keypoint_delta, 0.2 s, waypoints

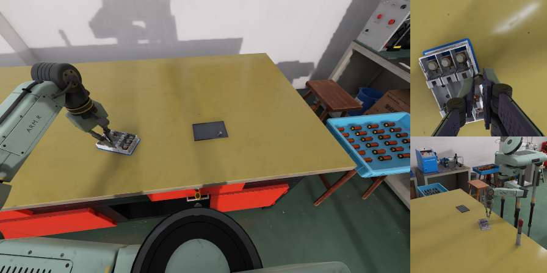R -351 457 360, 1 100 1, -49 1 -87, 9. Base. Camera 547, 0 77 63, 100 0 0

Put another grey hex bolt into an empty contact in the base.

R456502523497500498500500507
